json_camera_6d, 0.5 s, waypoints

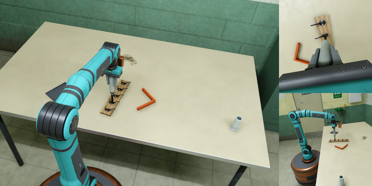R -157 -56 1506, -5 70 71, -94 -27 20, 30. Base. Camera 1199, 5 -71 -71
{"arm": {"position": [-0.157, -0.056, 1.506], "rotation": [-0.335, 0.657, -0.676, -0.941, -0.270, 0.204], "gripper": 0.030}, "base": [0.000, 0.000, 0.000]}

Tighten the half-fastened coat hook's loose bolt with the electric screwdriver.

{"arm": {"position": [-0.156, -0.054, 1.509], "rotation": [-0.337, 0.657, -0.675, -0.940, -0.273, 0.205], "gripper": 0.001}, "base": [0.000, 0.000, 0.000]}
